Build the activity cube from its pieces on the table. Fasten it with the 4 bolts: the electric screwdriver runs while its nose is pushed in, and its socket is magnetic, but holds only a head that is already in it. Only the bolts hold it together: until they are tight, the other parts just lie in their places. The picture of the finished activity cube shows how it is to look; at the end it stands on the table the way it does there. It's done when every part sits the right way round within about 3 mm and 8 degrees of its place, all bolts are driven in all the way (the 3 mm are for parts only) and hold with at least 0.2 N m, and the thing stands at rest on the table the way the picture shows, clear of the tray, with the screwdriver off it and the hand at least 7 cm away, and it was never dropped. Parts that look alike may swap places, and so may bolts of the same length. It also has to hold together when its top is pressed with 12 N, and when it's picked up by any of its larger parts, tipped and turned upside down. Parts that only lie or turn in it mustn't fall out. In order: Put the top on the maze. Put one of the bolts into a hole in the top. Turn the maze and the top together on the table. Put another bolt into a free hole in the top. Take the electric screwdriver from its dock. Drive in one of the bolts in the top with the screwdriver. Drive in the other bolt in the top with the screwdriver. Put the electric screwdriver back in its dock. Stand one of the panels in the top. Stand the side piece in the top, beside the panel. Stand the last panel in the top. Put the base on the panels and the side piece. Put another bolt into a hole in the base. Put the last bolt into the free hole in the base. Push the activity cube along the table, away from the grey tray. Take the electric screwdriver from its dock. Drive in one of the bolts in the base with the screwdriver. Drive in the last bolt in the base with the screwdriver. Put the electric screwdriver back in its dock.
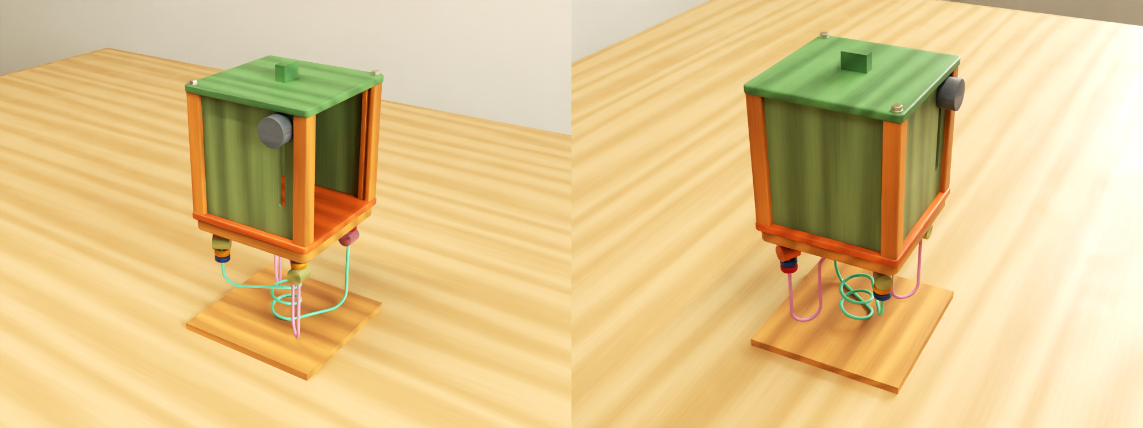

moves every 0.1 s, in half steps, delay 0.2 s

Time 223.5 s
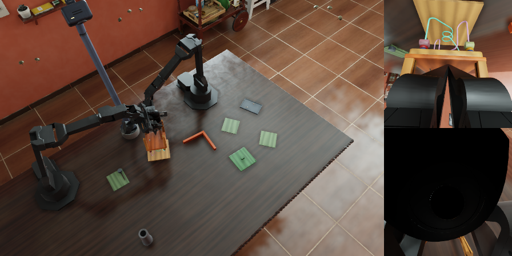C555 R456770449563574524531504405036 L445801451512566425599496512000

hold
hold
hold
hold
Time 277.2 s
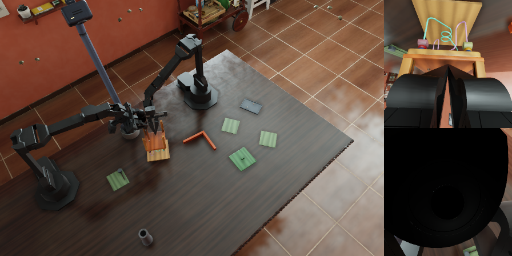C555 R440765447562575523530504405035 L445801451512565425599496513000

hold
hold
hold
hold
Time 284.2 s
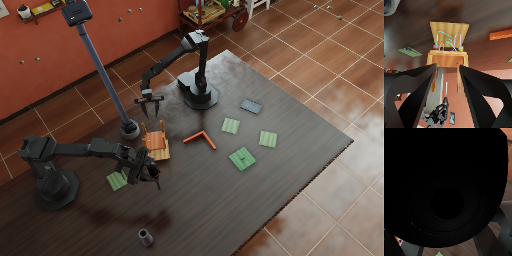C555 R459759371565575487476505403035 L441790469510566426599497512036

R451432360496528486500
R445436364496528486500
R442434371496528486500
R438434383494526488500
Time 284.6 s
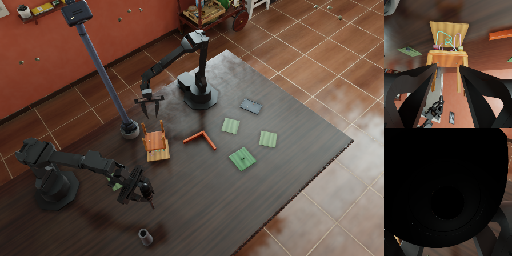C555 R452758347561576477460504409035 L441790469510566425599498512036

R441438401494522488500
R454458432493514489500
R469480462495508491500
R483494489
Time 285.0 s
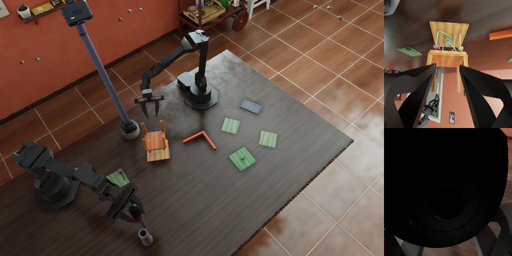C555 R444758329557576469448504415035 L441790469510566425599498512036

R492492504
R493476505496500489500
hold
hold
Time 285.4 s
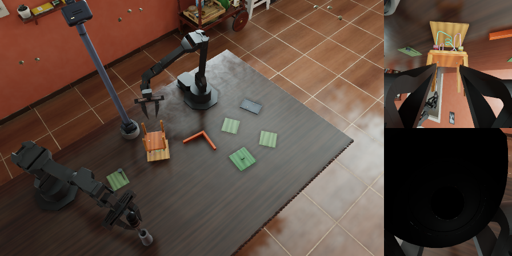C555 R443764328556577469447504415035 L441790469510566425599498512036

hold
R495446503
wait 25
R500460503
R509482505495500491500
R513500506496500492500
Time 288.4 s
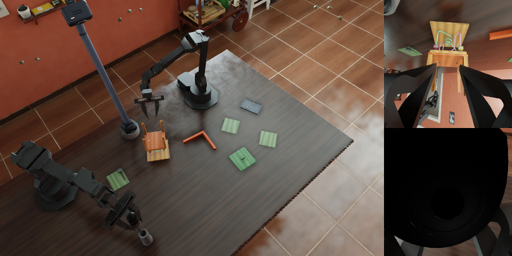C555 R443765328556577469447504415035 L441790469510566425599498512036

R513510506
R512520507
R508528506
R507534503
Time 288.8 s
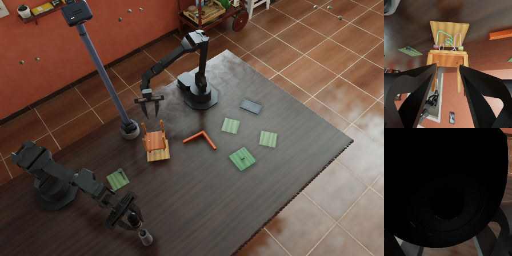C555 R444767328556576468446505416035 L441790469510566425599498512036

R507540503
R509544502
R509546502
R509540502
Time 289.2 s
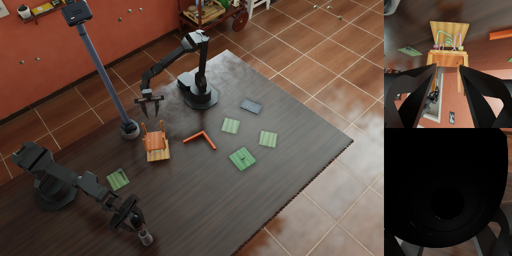C555 R444777328556576469446505416035 L441790469510566425599498512036

R507530501
R507514501
hold
hold
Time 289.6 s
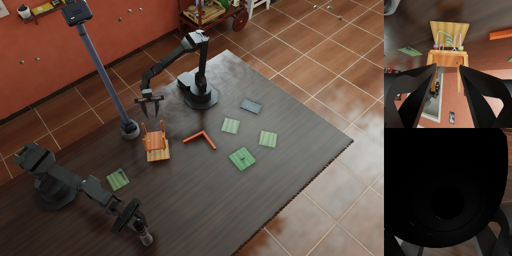C555 R444786328556576469447505416035 L441790469510566425599498512036

hold
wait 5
R504480498
R499488494
R499494492
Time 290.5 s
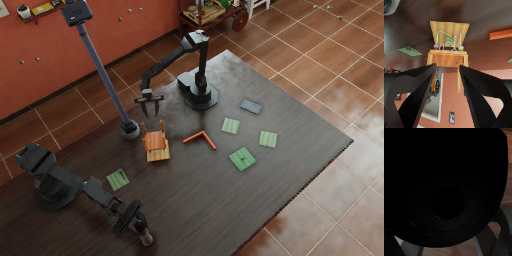C555 R444789328556576469447505416035 L441790469510566425599498512036

R499498492
R502498488
R502498488
R503494490
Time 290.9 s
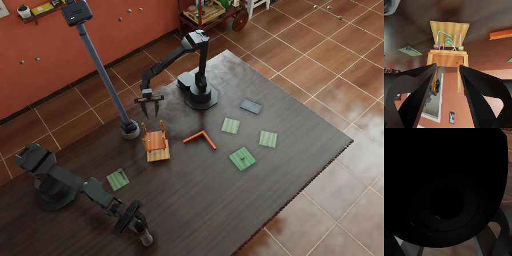C555 R444792328557576469447505415035 L441790469510566425599498512036

R502492491
R503490493
R505492491
R505490491
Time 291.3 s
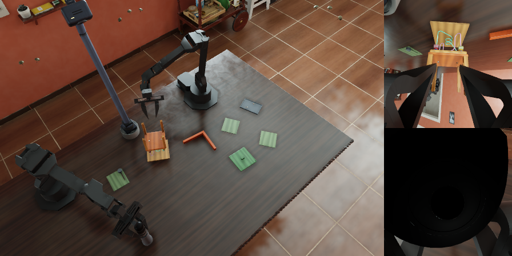C555 R444794328557576469447505415035 L441790469510566425599498512036

R505490491
hold
hold
hold
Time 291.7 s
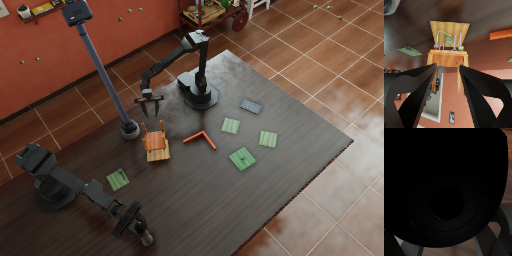C555 R444794328557576469447505415035 L441790469510566425599498512036

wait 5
R503490493498502496520
hold
hold
R502488494
hold
hold
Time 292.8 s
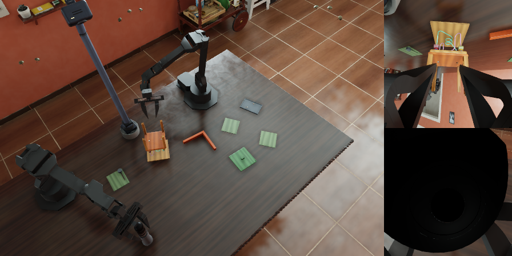C555 R444794327557576468447505415055 L441790469510566425599498512036

hold
L494480498
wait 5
R501484496
R496470499497500495500
R488454506
R479438514
R472420521496498492500
R467412525
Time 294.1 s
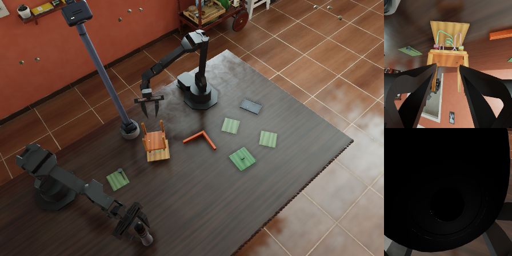C555 R443794328557576469447505415055 L441790469510566425599498512036

R469416526496498492500
R474426523
R481440518
R489454514
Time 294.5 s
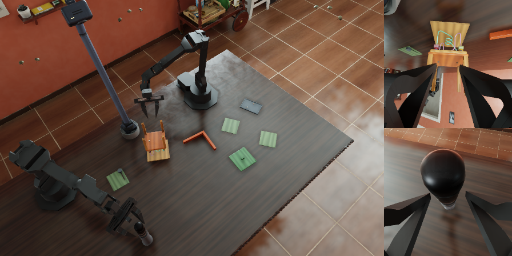C555 R438786330558575468447505415055 L441790469510566425599498512036

hold
hold
hold
hold
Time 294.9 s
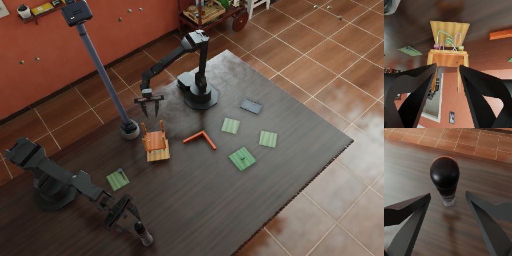C555 R436783332558575468447505415055 L441790469510566425599498512036

hold
hold
hold
hold
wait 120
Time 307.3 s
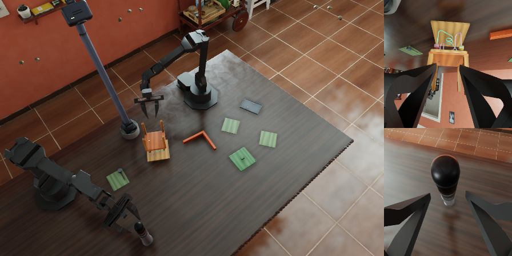C555 R436783332558575468447505415055 L441789469510566425599498512036

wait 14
L509486495498496506500
L533494488499488507504
L563498482501478511500
L596498480502470517503
L615496485501462521500
L627498495501458524500
L631504503500456526500
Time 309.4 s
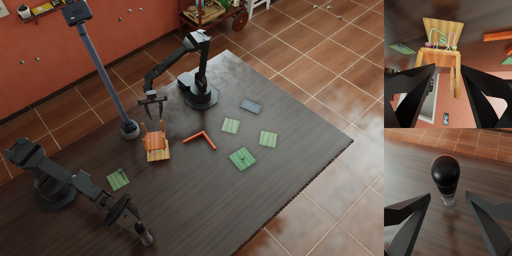C555 R436783332558575468447505415055 L450791467515567428597502522039

L629508512500456526500
L621512513500456523506
L612512513500456523503
L602512510501454521500
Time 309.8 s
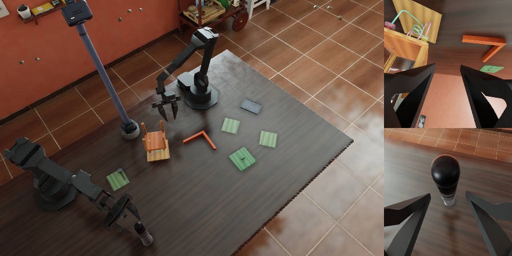C555 R436783332558575468447505415055 L470793468524571433588513545039

L592510507501454521500
L582506500501454521500
L572500491501452521500
L567496484502450520500
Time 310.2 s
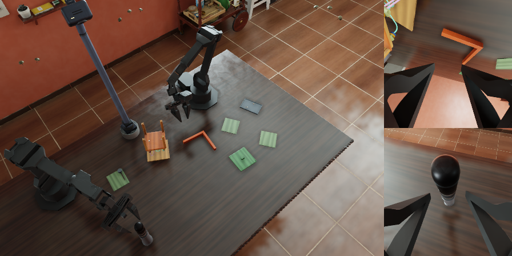C555 R436783332558575468447505415055 L486796469532574441573520565042

L559492478502450520500
L555492470502450520504
L553492463502450520500
L552494457502450520500
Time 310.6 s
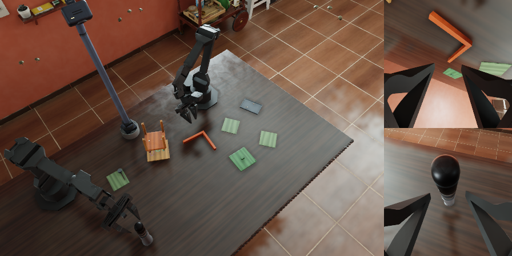C555 R436783332558575468447505415055 L497797468538579453552524582043

L550494453501452518497
L550494450501452518500
L553496447501452518500
L557498446502450520500
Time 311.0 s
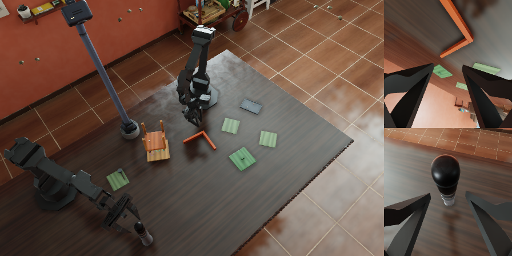C555 R436783332558575468447505415055 L505798463541584466526525593043

L564500443502450520500
L568502444499450520500
L574504447499452520500
L577506449496452520500
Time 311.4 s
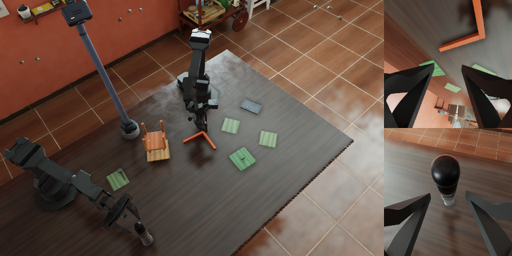C555 R436783332558575468447505415055 L513799456541589478503523597043

L583508451496452520500
L587510452496452520500
L593510454495452519500
L599512457494452521500
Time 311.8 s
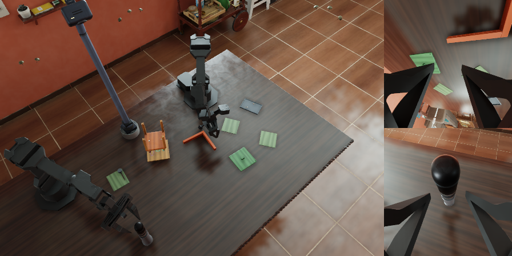C555 R436783332558575468447505415055 L526802449534593490472520594043

L605512462492450519500
L612514469491450521500
L615516475491450521500
L620518479489452520500
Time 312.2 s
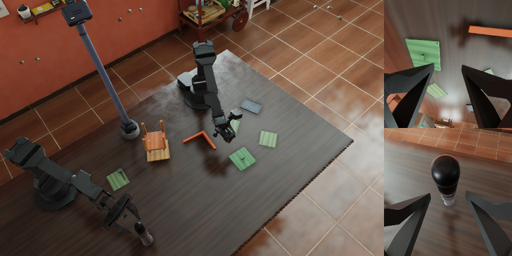C555 R436783332558575469447505415055 L541807443525597497447516583043

L626520484488452518500
L630520489488452518500
L630520494486452517500
L632522501486454517500
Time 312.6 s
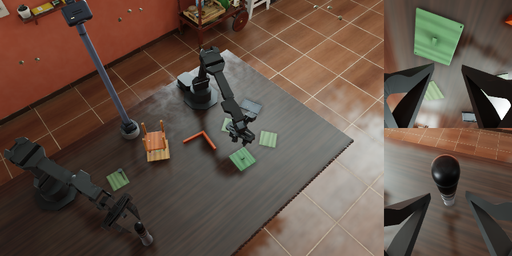C555 R436783332558575469447505415055 L559812441515599499426511566043

L635524511485454516500
L627524515485458516500
L613518516484462513500
L586510508487472510500
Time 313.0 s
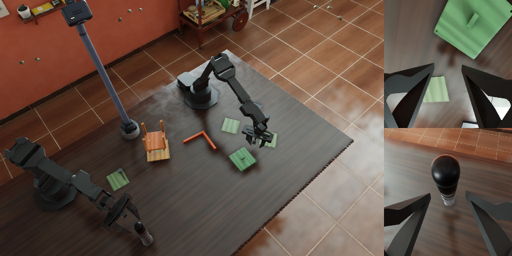C555 R436783332558575469447505415055 L579818443505600497411506545043

L555502495488482506500
L530494488490490502500
hold
hold
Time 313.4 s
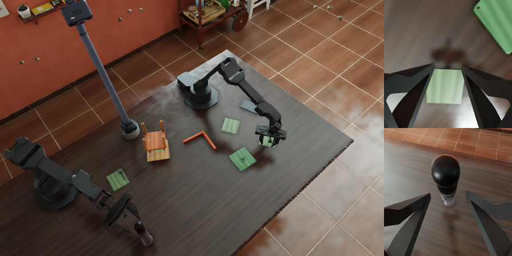C555 R436783332558575469447505415055 L591822446499600493405501531043

L510482490
hold
hold
hold
hold
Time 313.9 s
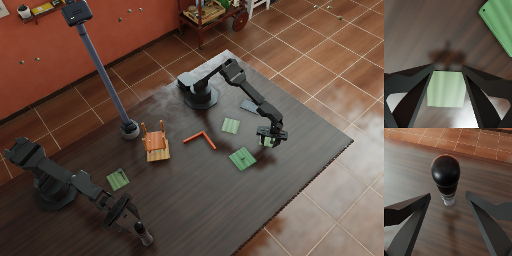C555 R436783332558575469447505415055 L592823445498600492405500530043

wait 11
L503490493497500497500
L499502492497504497500
L496514492
L495524493
L497524495498502499500
L501518498
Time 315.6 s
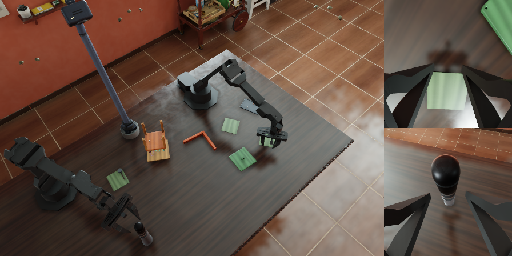C555 R436783332558575469447505415055 L592826445498600491405501531043

L504508498498500499500
L507498501
L512482507495498496500
L521468519494498495500
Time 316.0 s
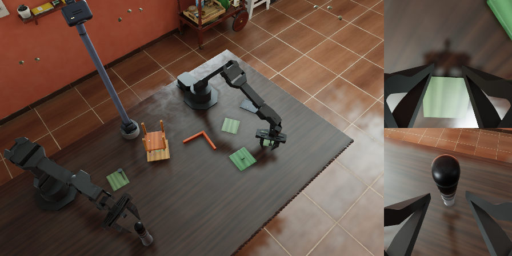C555 R436783332558575469447505415055 L591830445498600492405500531043

L527464537492500494500
L533466558495502493500
L536466567495504493500
L533468568495506493500
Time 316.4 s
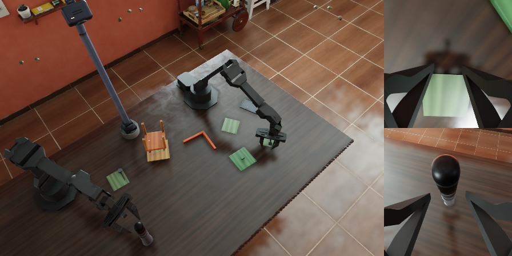C555 R436783332558575469447505415055 L593830449498600491405501532043

L530468565495506493500
L529470562495506493500
L529472562495506493500
L530472565497506495500
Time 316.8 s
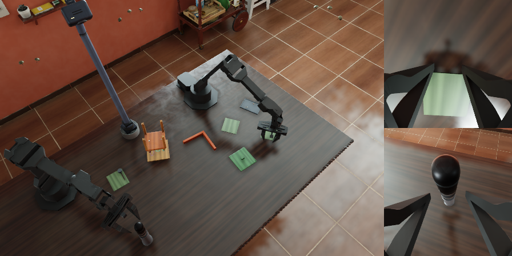C555 R436783332558575469447505415055 L596829460498600491407501536043

L530472565497506495500
L532474569497504495500
L533472568497504495500
L533472568
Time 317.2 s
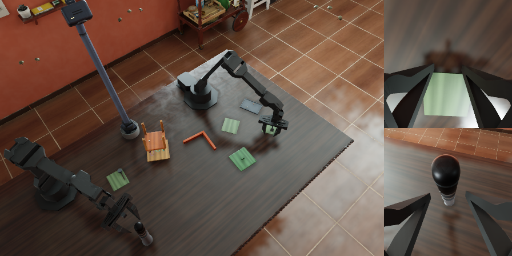C555 R436783332558575469447505415055 L599830470497600491408501540043

L534474569497502495500
L536472567498502493500
L537470566498502493500
L535470564498502493500
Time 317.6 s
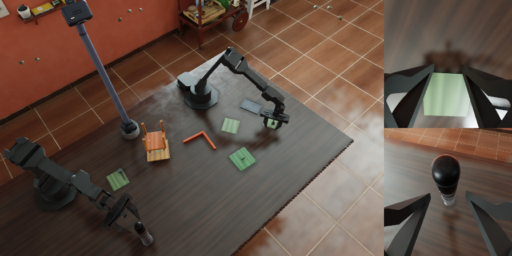C555 R436783332558575469447505415055 L602829480496600491409500542043

L535470564
L534472566498502496500
L537478569
L540486571501502496500
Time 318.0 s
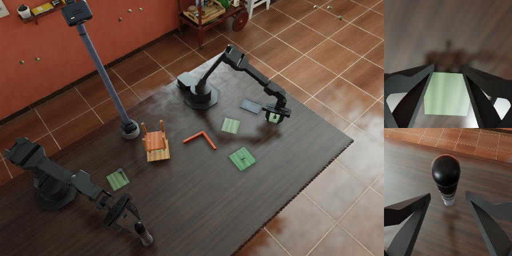C555 R436783332558575469447505415055 L606829489497600492410501543043

L543488568
L543488565
L540490565
L540488568
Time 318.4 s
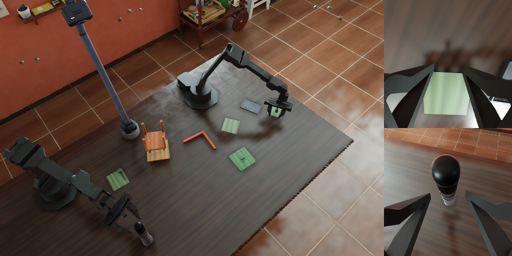C555 R436783332558575469447505415055 L611829499496600492411500545043

L541486567
L540484565
L539484563500498497500
L539484563
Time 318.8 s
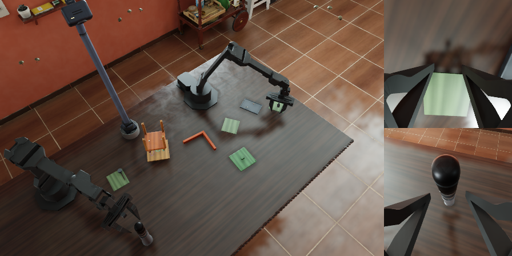C555 R436783332558575469447505415055 L615829509496600492410500544043

L539486563
L538486561499498494500
L535486552
L531486538
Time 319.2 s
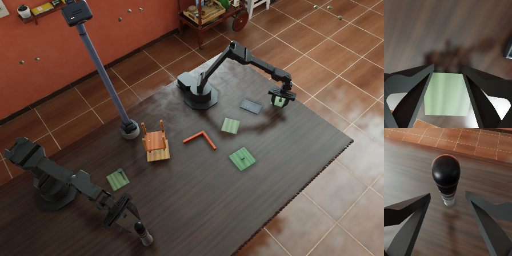C555 R436783332558575469447505415055 L619829517495600492410499544043

hold
hold
hold
hold
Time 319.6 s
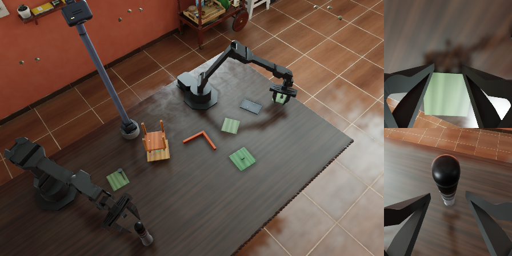C555 R436783332558575469447505415055 L621829523496600492410500543043

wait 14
L515484507
L518486519501498496500
L522488533501496496500
L526486547
L530486558501494496500
L534486566
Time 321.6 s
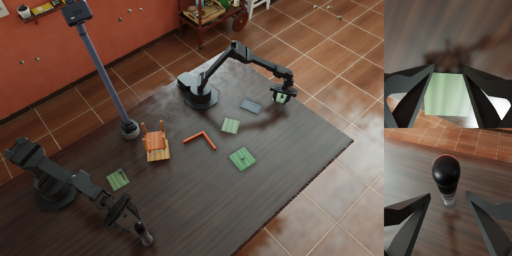C555 R436783332558575469447505415055 L622829524496600492410500543044

L533486565501492496500
L530486555
L528486548
L526486544501496496500
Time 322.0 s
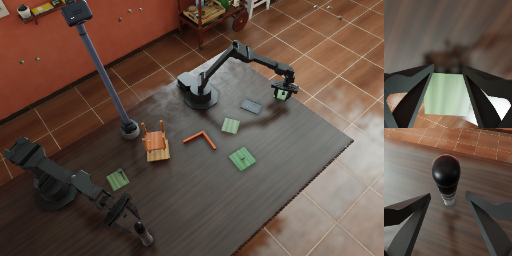C555 R436783332558575469447505415055 L625829531496600492409499541043

L524486540
L520486529
L515484517
L509472505501500493500
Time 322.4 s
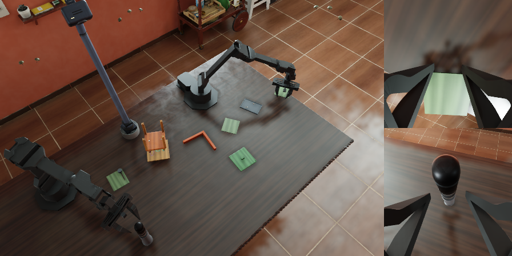C555 R436783332558575469447505415055 L627829536496600492408499540043

L505456497
L506436492500498490500
L510416490502498488500
L513412490
L512422492
